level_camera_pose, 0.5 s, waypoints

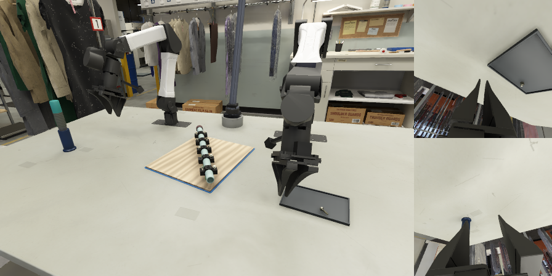R -383 254 859, -26 91 -32, 77 0 -63, 61. L 163 332 423, -16 88 -46, 99 15 -5, 12. Camera 381, -2 41 91, 100 4 0
R404564465474591468577500437061 L541583356484588454599515495012

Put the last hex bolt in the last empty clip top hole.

L562586352518591462590500543016
